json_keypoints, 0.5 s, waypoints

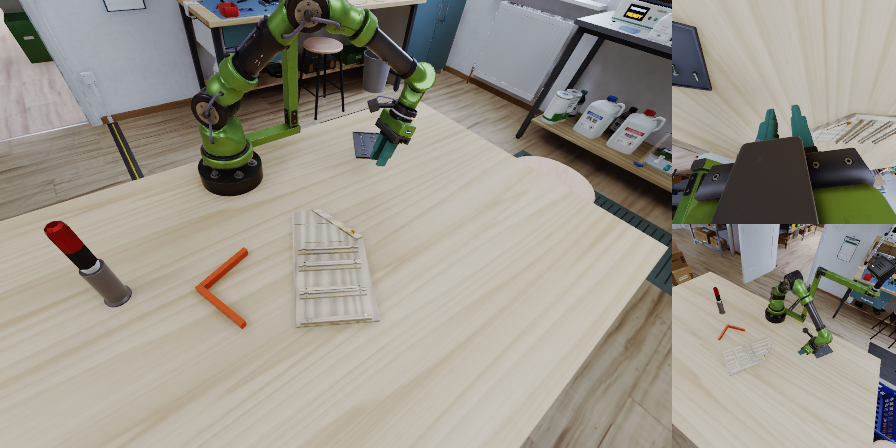R 234 336 87, -4 -33 -94, 99 -15 1, 22. Camera 703 -203 584, -50 44 -74, 59 80 8
{"arm": {"points": [238.8, 375.2, 200.6, 213.3, 338.7, 87.2, 254.9, 332.3, 87.7]}}

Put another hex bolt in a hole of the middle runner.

{"arm": {"points": [95.9, 401.4, 170.4, 77.3, 410.5, 50.4, 111.3, 387.4, 50.4]}}
